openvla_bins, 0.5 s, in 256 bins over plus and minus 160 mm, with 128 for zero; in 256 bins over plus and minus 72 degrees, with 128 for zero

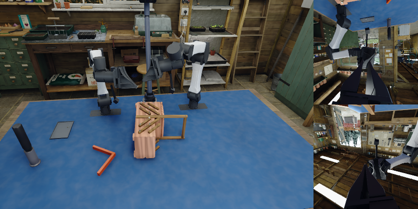R -107 -86 915, 97 7 -23, 24 -33 91, 1. L -57 -120 924, -96 20 20, -13 32 -94, 15. Camera 744, 2 -83 -55

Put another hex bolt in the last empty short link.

139 109 141 124 119 120 0 128 128 128 128 128 128 53
